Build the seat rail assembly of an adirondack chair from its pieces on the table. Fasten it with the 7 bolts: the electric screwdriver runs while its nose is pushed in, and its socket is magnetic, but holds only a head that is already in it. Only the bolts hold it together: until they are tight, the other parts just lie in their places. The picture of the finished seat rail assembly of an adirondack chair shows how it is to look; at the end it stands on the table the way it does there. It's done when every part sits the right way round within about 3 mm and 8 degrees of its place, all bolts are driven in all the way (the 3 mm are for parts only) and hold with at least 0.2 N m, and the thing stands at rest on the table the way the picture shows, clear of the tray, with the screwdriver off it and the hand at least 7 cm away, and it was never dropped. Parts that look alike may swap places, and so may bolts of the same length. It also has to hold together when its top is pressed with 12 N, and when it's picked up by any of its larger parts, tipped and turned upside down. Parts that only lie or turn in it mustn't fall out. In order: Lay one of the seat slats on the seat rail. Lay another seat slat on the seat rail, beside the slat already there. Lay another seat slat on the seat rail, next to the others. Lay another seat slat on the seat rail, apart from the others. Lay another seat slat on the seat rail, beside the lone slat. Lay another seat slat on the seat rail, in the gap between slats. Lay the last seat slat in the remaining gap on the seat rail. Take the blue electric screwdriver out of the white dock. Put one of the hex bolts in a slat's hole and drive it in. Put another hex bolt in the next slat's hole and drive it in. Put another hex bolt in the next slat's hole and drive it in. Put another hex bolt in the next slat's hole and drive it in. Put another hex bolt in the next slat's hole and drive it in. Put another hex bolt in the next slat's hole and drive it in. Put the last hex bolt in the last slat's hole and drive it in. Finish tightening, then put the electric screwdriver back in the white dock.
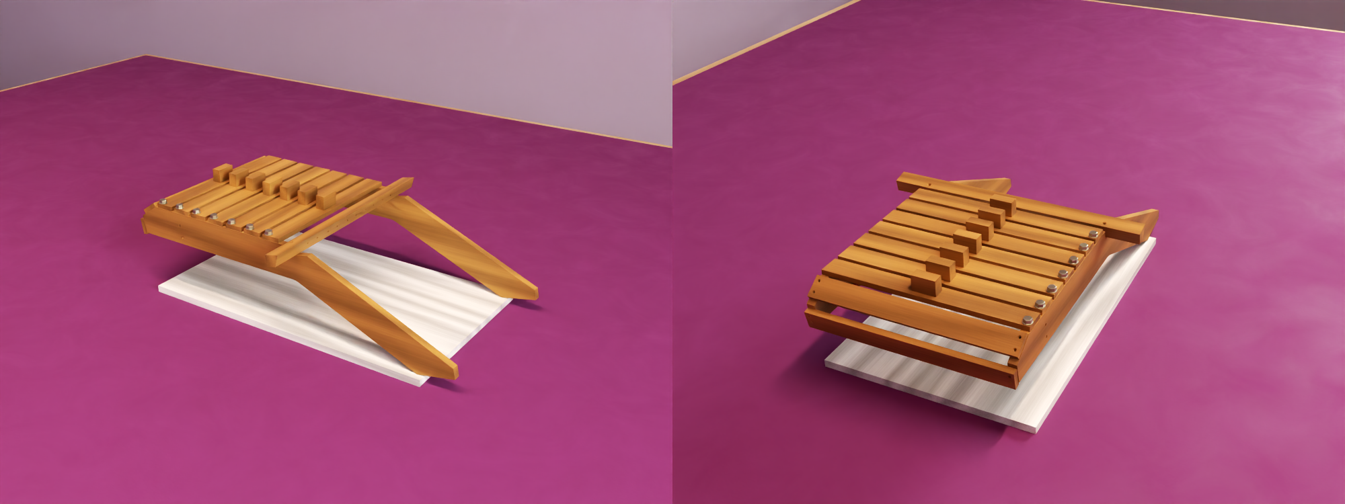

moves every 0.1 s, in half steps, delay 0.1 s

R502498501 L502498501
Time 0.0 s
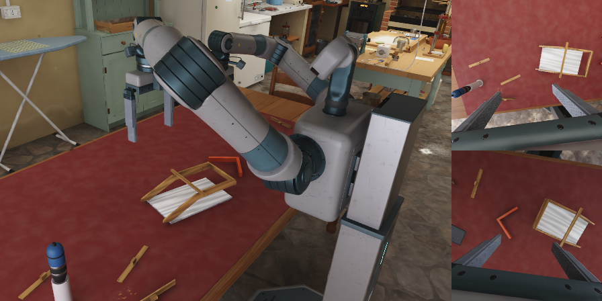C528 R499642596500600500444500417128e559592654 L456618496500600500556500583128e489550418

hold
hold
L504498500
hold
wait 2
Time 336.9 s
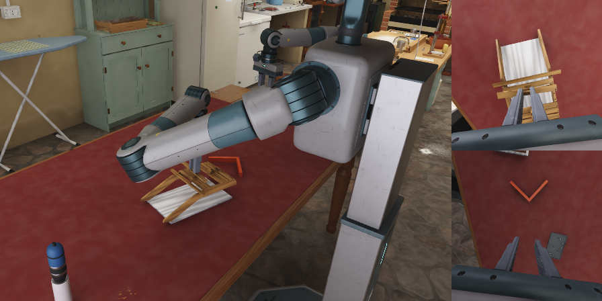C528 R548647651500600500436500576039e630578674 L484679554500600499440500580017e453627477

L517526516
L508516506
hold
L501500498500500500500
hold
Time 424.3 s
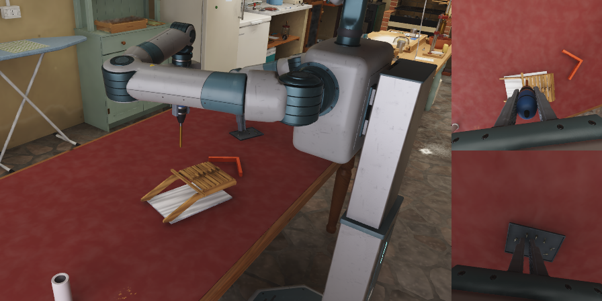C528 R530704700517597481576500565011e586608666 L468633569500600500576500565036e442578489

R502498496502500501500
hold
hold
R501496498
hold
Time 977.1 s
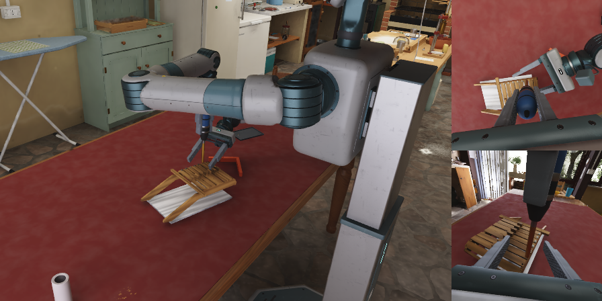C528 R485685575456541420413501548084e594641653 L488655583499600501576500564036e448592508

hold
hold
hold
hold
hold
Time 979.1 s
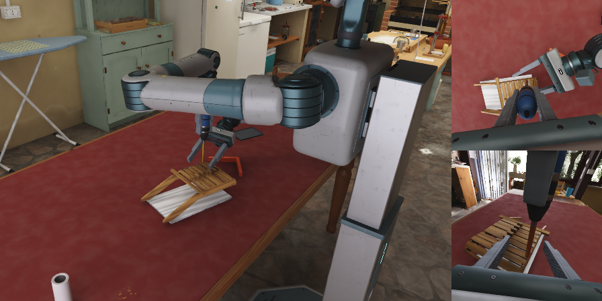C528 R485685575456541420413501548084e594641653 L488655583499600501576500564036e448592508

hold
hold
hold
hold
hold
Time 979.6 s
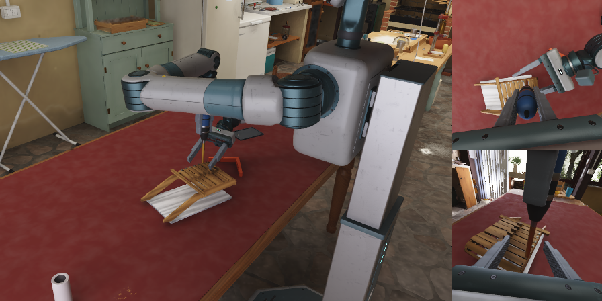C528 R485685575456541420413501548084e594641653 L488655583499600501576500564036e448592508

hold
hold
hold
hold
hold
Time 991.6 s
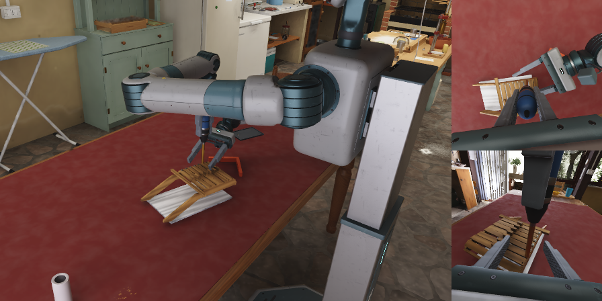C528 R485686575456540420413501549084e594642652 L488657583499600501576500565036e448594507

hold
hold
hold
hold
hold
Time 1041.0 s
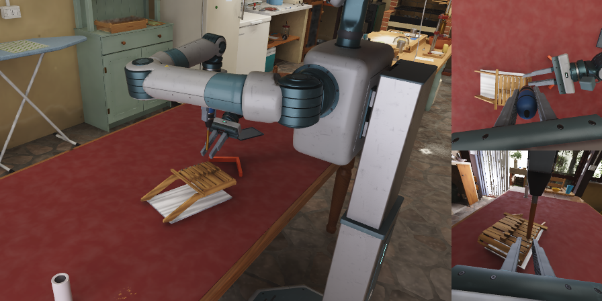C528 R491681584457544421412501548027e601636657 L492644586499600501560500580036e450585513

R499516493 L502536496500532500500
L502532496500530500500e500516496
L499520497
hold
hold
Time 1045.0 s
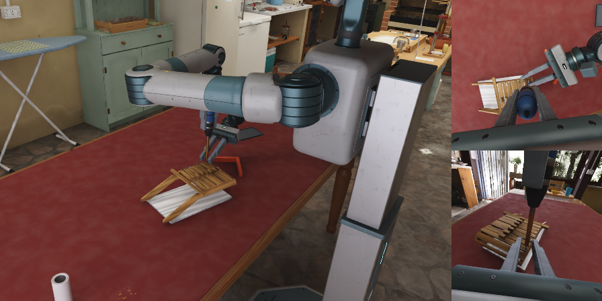C528 R490685583456541420412501548027e601640654 L492652586499600501576500565036e450590512

hold
hold
hold
hold
hold
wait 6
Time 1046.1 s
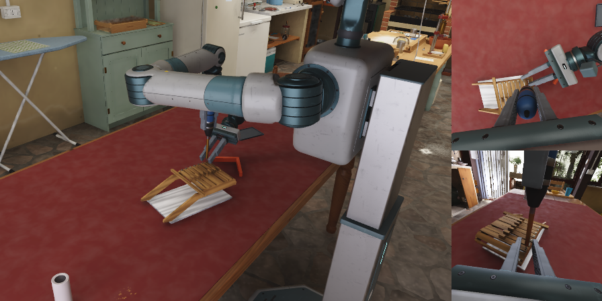C528 R490685583456541420412501548027e601640654 L492652586499600501576500565036e450590512

hold
hold
hold
hold
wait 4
L502498496
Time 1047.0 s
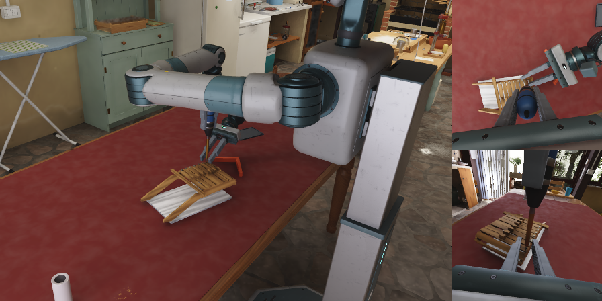C528 R490685583456541420412501548027e601640654 L492652586499600501576500565036e450590512

L502504496
L502508496
L502506496
L502502496
L501500498
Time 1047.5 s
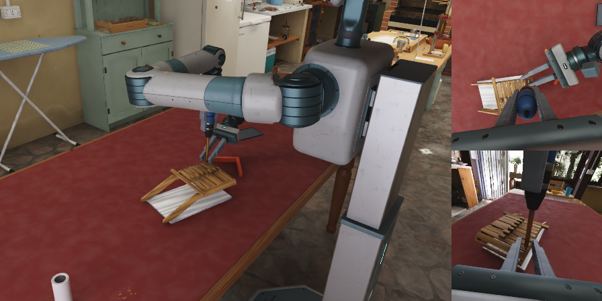C528 R490685583456541420412501548027e601640654 L492653586499600501576500565036e450590512

L500498500
L502498501
L504498500502502501500
L505498498
L504498495
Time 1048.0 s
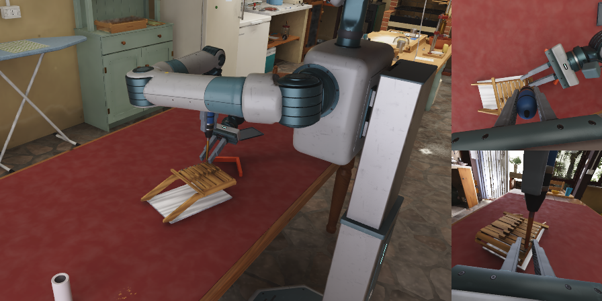C528 R490685583456541420412501548027e601640654 L492654586499600500576501565036e450591512

L499498491
L498496490
L494496493
L494496498
L497496501
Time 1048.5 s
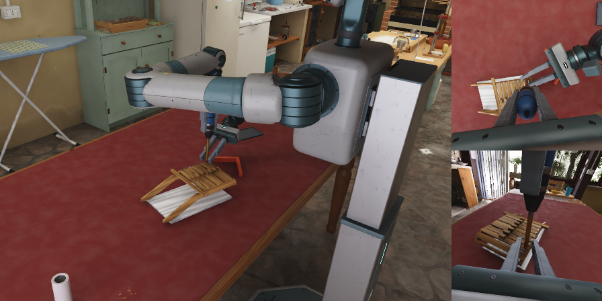C528 R490685583456541420412501548027e601640654 L492654585499600501577500564036e450591511

L501498503
L504496502
L504496500
L506496496
L505494493
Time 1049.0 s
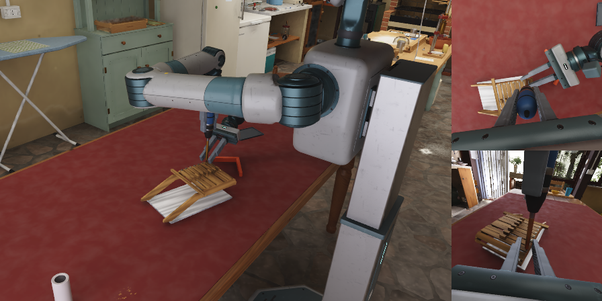C528 R490685583456541420412501548027e601640654 L492654586499600501577500564036e450591512

L503496493
L501496492
L500498496
hold
hold
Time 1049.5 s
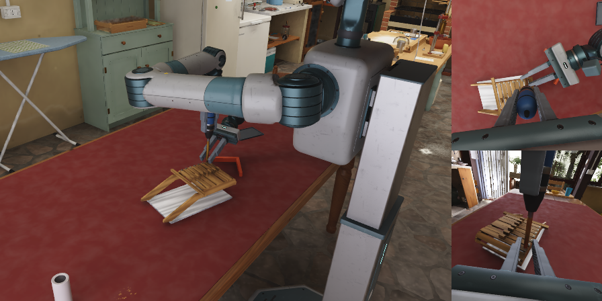C528 R490685583456541420412501548027e601640654 L492654585499600501577500564036e450591511

hold
hold
hold
hold
hold
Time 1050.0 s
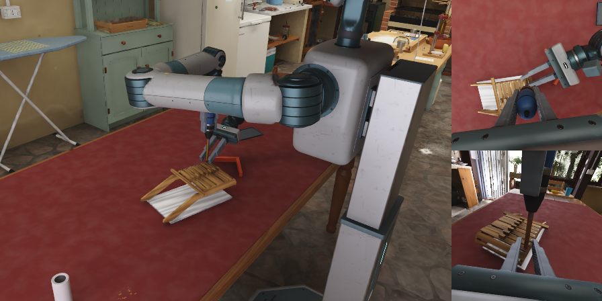C528 R490685583456541420412501548027e601640654 L492654585499600501577500564036e450591512

hold
hold
hold
hold
hold
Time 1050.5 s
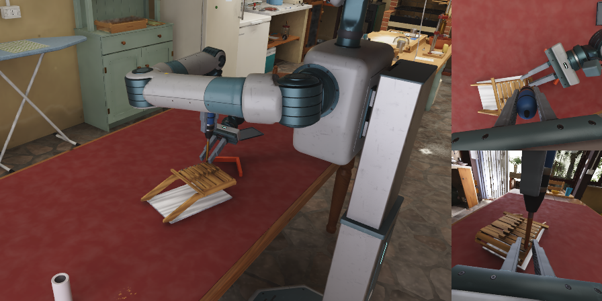C528 R490685583456541420412501548027e601640654 L492654585499600501577500564036e450591512

hold
hold
hold
hold
hold
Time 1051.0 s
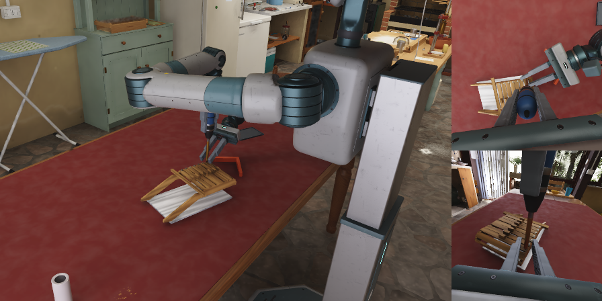C528 R490685583456541420412501548027e601640654 L492654585499600501577500564036e450591512

hold
hold
hold
hold
hold
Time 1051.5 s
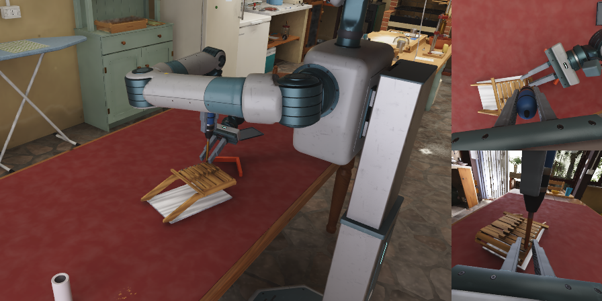C528 R490685583456541420412501548027e601640654 L492654585499600501577500564036e450591512

hold
hold
hold
hold
hold
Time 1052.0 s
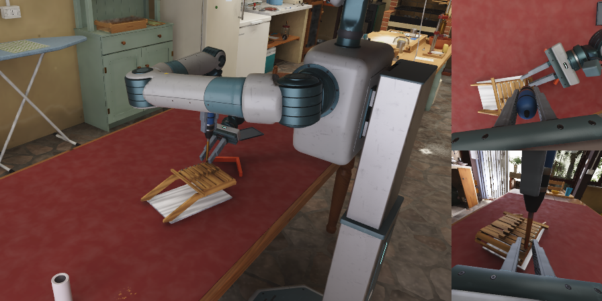C528 R490685583456541420412501548027e601640654 L492654585499600501577500564036e450591512

hold
hold
hold
hold
hold
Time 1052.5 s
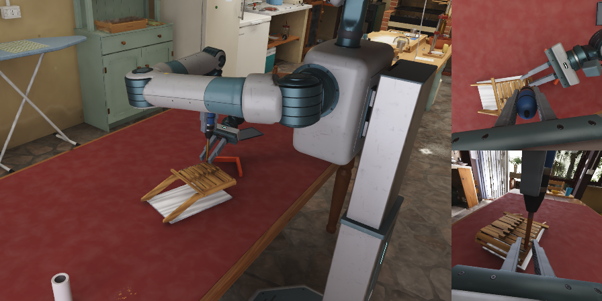C528 R490685583456541420412501548027e601640654 L492654585499600501577500564036e450591512

hold
hold
hold
hold
hold
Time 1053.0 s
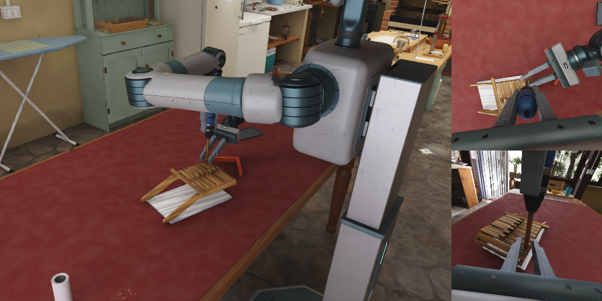C528 R490685583456541420412501548027e601640654 L492654585499600501577500564036e450591512

hold
hold
hold
hold
hold
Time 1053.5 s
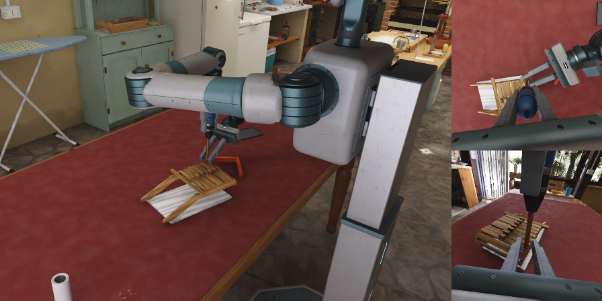C528 R490685583456541420412501548027e601640654 L492654585499600501577500564036e450591512

hold
hold
hold
hold
hold
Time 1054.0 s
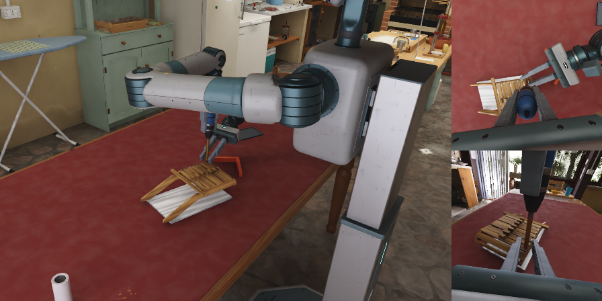C528 R490685583456541420412501548027e601640654 L492654585499600501577500564036e450591512

hold
hold
hold
hold
hold
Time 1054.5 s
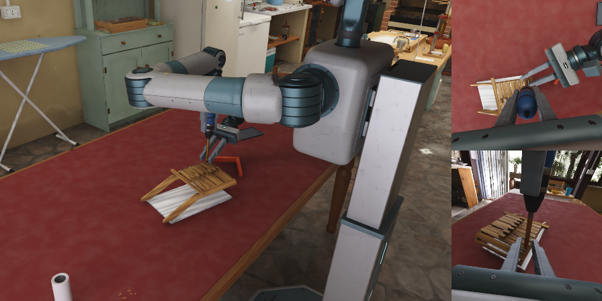C528 R490685583456541420412501548027e601640654 L492654585499600501577500564036e450591512

hold
hold
hold
hold
hold
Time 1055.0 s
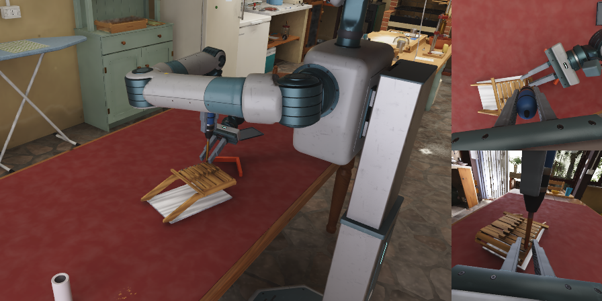C528 R490685583456541420412501548027e601640654 L492654585499600501577500564036e450591512

hold
hold
L499498497
L499500497
L498502499
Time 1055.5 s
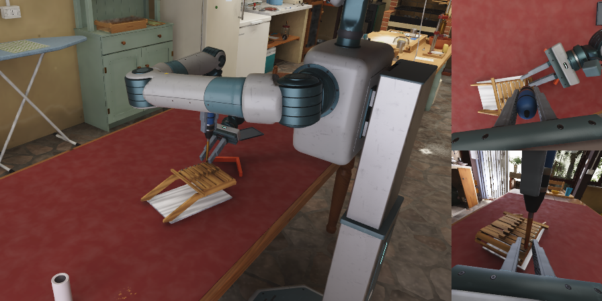C528 R490685583456541420412501548027e601640654 L492654585499600501577500564036e450591512

hold
hold
L499498497
hold
L500498496
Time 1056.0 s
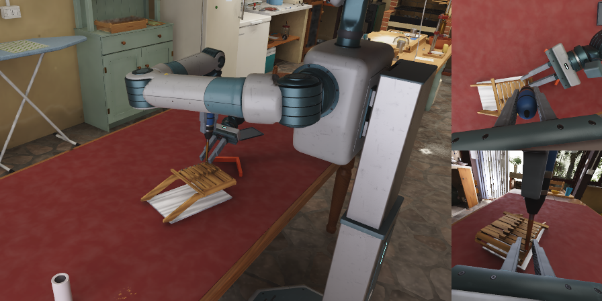C528 R490685583456541420412501548027e601640654 L492655586499600501577500564036e450592512

hold
L502498494
hold
L503498497
L503500499
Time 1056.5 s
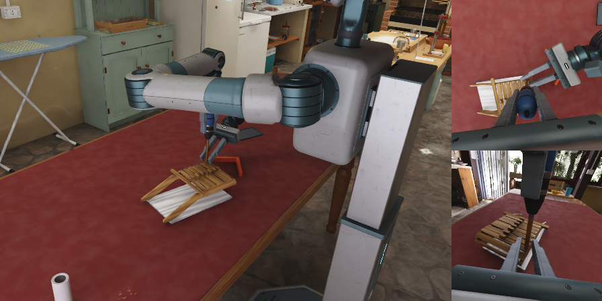C528 R490685583456541420412501548027e601640654 L492655585499600502577500564036e450592511

L502500501
L500500500
L498500499
L497500497
L498498495
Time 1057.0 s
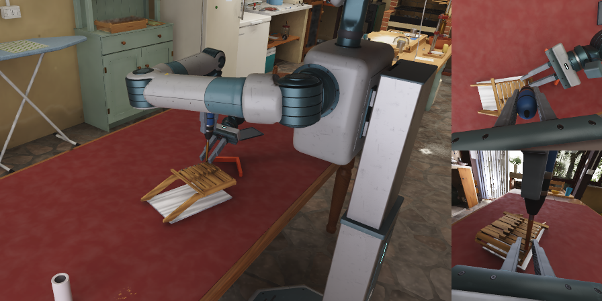C528 R490685583456541420412501548027e601640654 L492655586499600501577500564036e450592512

L500498494
L503498493
L504498495
L503500497
L501500498
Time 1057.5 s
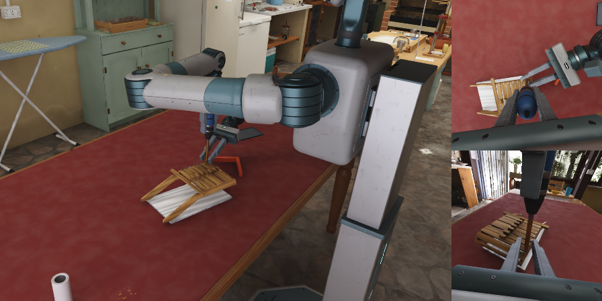C528 R490685583456541420412501548027e601640654 L492655585499600502577500564036e450592511

hold
hold
hold
hold
hold
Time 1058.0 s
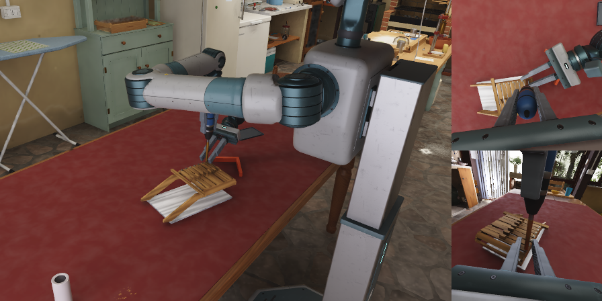C528 R490685583456541420412501548027e601640654 L492655585499600501577500564036e450592511

hold
hold
hold
hold
hold
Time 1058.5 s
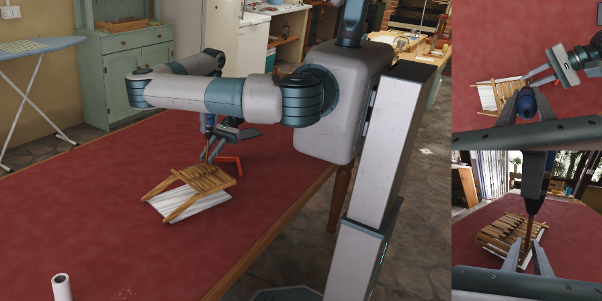C528 R490685583456541420412501548027e601640654 L492655585499600501577500564036e450592511

hold
hold
hold
hold
hold
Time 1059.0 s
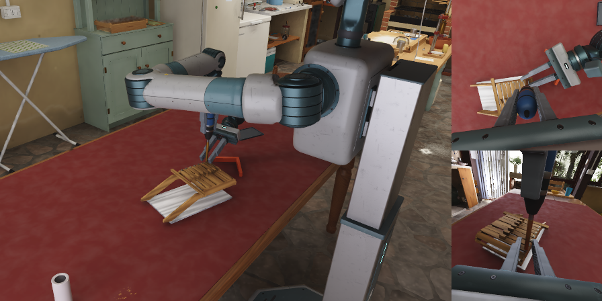C528 R490685583456541420412501548027e601640654 L492655585499600501577500564036e450592511

hold
hold
hold
hold
hold
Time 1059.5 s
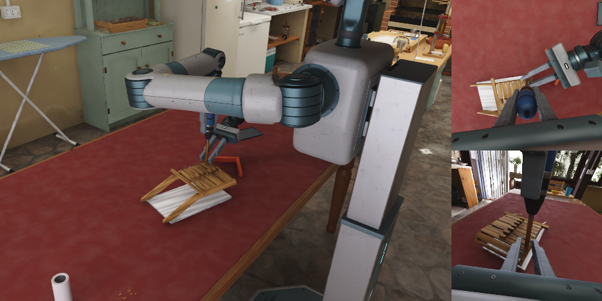C528 R490685583456541420412501548027e601640654 L492655585499600501577500564036e450592511

hold
hold
hold
hold
hold
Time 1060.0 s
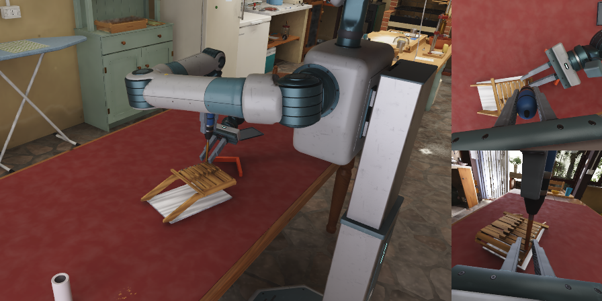C528 R490685583456541420412501548027e601640654 L492655585499600501577500564036e450592511

hold
hold
hold
hold
hold
